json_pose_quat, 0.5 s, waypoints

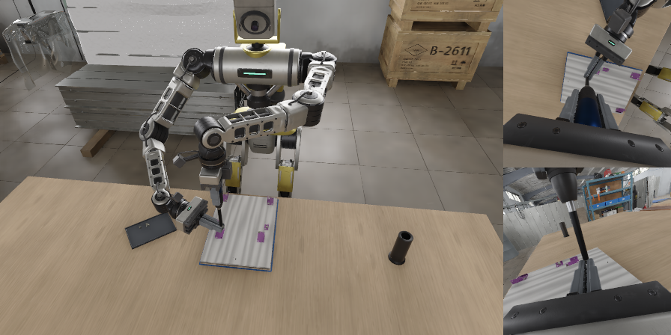R 526 -50 832, 27 95 -13, 96 -27 0, 3. L 529 -41 968, 0 0 -100, -100 -4 0, 31. Base. Camera 1140 176 1590, -76 -15 -63, -17 99 -3
{"right": {"position": [0.526, -0.050, 0.832], "rotation": [0.398, -0.600, -0.452, -0.526], "gripper": 0.003}, "left": {"position": [0.529, -0.041, 0.968], "rotation": [0.002, 0.720, -0.694, 0.000], "gripper": 0.031}, "base": [0.000, 0.000, 0.000]}

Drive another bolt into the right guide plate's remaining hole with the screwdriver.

{"right": {"position": [0.526, -0.049, 0.836], "rotation": [0.401, -0.596, -0.451, -0.530], "gripper": 0.006}, "left": {"position": [0.529, -0.040, 0.972], "rotation": [0.000, 0.720, -0.694, -0.001], "gripper": 0.000}}
